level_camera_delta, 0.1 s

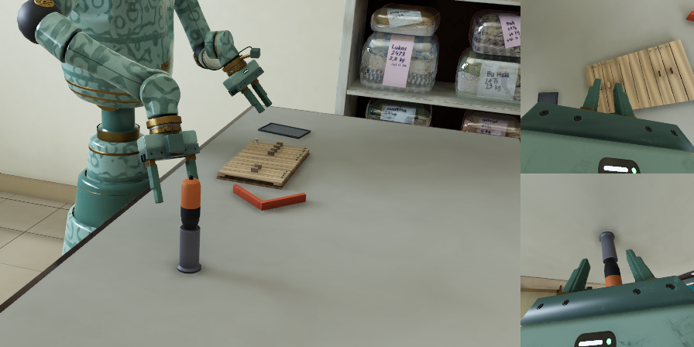R -135 513 1255, 23 89 -40, 87 0 50, 66. L 38 485 1882, 64 76 -12, -58 37 -73, 24. Base. Camera 643, 2 34 94, 100 -6 0

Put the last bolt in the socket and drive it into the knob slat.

R499500502500500500500 L500500500500500500500 B500500500
